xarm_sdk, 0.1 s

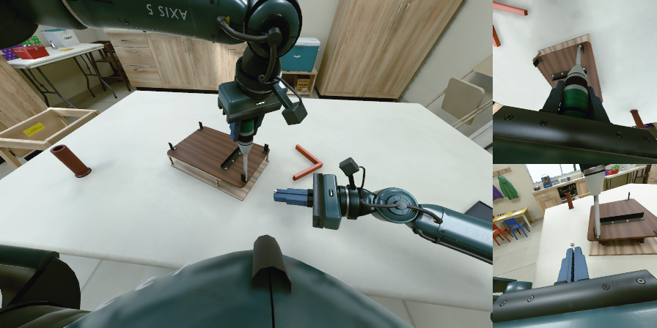R 338 -46 114, 17 96 -24, 98 -18 0, 2. L 423 47 226, 28 19 -94, -57 82 0, 37. Base. Head 6 45. Camera 110 8 439, 70 7 -71, 10 -99 0
right.set_servo_cartesian([338.3, -45.8, 113.6, 179.8, -76.1, 80.0])
right.set_gripper_position(13)
left.set_servo_cartesian([423.0, 46.5, 226.4, 179.9, 19.8, -144.9])
left.set_gripper_position(290)
base.move(0.0, 0.0, 0.0)
head.move(6.0, 44.9)

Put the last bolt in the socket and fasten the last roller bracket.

right.set_servo_cartesian([338.1, -45.6, 113.5, 179.7, -76.1, 80.1])
right.set_gripper_position(0)
left.set_servo_cartesian([428.6, 48.0, 227.6, 180.0, 19.8, -144.9])
left.set_gripper_position(3)
base.move(0.0, -0.1, 0.0)
head.move(6.2, 45.1)
